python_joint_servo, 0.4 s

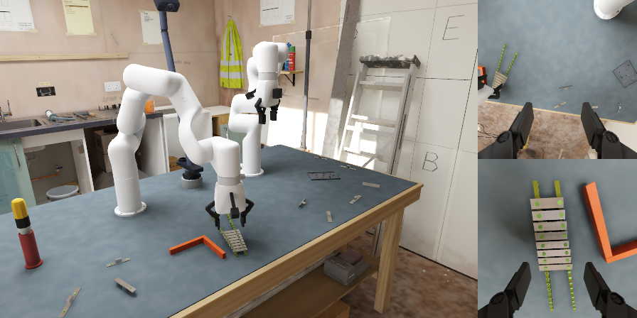R joints 57 21 -34 124 18 40 -143, 505 -140 64, 0 0 -100, -45 -89 0, 76. L joints 58 -30 -21 120 -10 88 -129, 355 171 362, 0 0 -100, -20 98 0, 70. Camera 1304 -710 613, -75 58 -31, 61 79 -2
right.servo_j([0.987, 0.360, -0.594, 2.169, 0.310, 0.697, -2.496])
right.gripper.move(0.076)
left.servo_j([1.009, -0.521, -0.372, 2.102, -0.183, 1.531, -2.252])
left.gripper.move(0.070)

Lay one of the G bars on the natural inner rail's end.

right.servo_j([1.035, 0.223, -0.727, 2.300, 0.234, 0.688, -2.112])
right.gripper.move(0.037)
left.servo_j([0.783, -0.722, -0.324, 2.329, -0.212, 1.509, -1.818])
left.gripper.move(0.027)
